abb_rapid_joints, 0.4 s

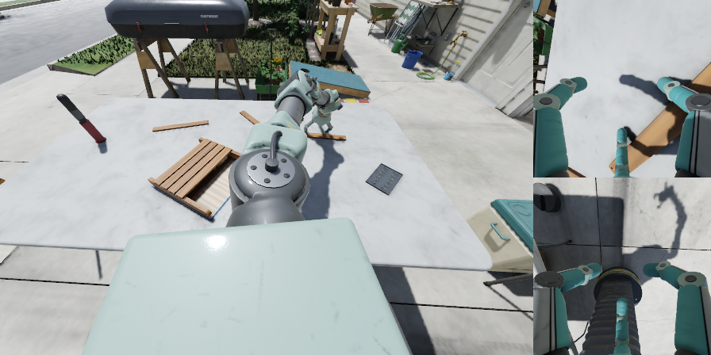R joints 93 11 -100 48 -113 102 -49, 649 -111 891, 0 0 -100, -59 -81 0, 66, tips 0 -41 143, 36 21 143, -35 21 143. L joints 85 75 -127 44 -105 44 -69, 372 872 793, 13 56 -82, 75 -59 -29, 110, tips 0 63 147, 54 -31 146, -54 -32 147. Torso joints 316. Base. Head 85 51. Camera 33 79 1346, 5 63 -77, 100 -9 0
T_ROB_R: MoveAbsJ [92.5,10.7,-100.0,47.9,-113.2,101.7,-49.2], vmax, fine, tool0;
T_ROB_R: g_MoveTo 66.3;
T_ROB_R: Set_thumb [0.0,-41.1,143.3];
T_ROB_R: Set_index [35.6,20.7,142.8];
T_ROB_R: Set_middle [-35.5,20.8,142.9];
T_ROB_L: MoveAbsJ [84.6,74.6,-127.0,44.3,-104.9,43.6,-68.6], vmax, fine, tool0;
T_ROB_L: g_MoveTo 110.0;
T_ROB_L: Set_thumb [0.0,63.2,146.8];
T_ROB_L: Set_index [54.4,-31.2,146.5];
T_ROB_L: Set_middle [-54.5,-31.8,146.7];
Set_torso [316.4];
Set_base [0.0,0.0,0.0];
Set_head [84.9,50.5];

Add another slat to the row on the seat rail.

T_ROB_R: g_MoveTo 65.6;
T_ROB_R: Set_thumb [0.0,-41.1,143.4];
T_ROB_R: Set_index [35.5,20.8,142.9];
T_ROB_R: Set_middle [-35.3,20.8,143.0];
T_ROB_L: MoveAbsJ [86.3,75.8,-128.0,47.9,-109.0,44.3,-64.9], vmax, fine, tool0;
T_ROB_L: g_MoveTo 110.6;
T_ROB_L: Set_thumb [0.0,63.7,146.4];
T_ROB_L: Set_index [54.8,-31.3,146.3];
T_ROB_L: Set_middle [-54.7,-32.0,146.3];
Set_base [0.1,0.0,0.0];
